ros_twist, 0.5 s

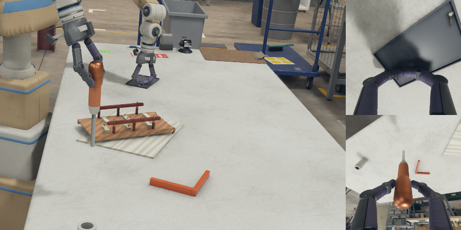R 535 -561 311, 42 -3 -91, 6 100 0, 29, tips 0 -23 145, 0 22 145. L 377 345 -1, -4 -7 -100, 55 83 -9, 0, tips 0 8 127, 0 -6 128. Base. Camera 1030 -1779 739, -22 91 -36, 96 27 9

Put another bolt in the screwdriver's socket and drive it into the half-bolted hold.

right_twist: {linear: {x: 0.000, y: 0.000, z: 0.000}, angular: {x: 0.00, y: 0.00, z: 0.00}}
right_gripper: {position: 0.014}
right_thumb: {thumb_x: 0.000, thumb_y: 0.000, thumb_z: 0.000}
right_index: {index_x: 0.000, index_y: 0.000, index_z: 0.000}
left_twist: {linear: {x: -0.006, y: 0.020, z: 0.012}, angular: {x: 0.00, y: 0.00, z: 0.00}}
left_gripper: {position: 0.000}
left_thumb: {thumb_x: 0.000, thumb_y: -0.002, thumb_z: 0.000}
left_index: {index_x: 0.000, index_y: 0.000, index_z: 0.000}
cmd_vel: {linear: {x: 0.000, y: 0.000}, angular: {z: 0.000}}
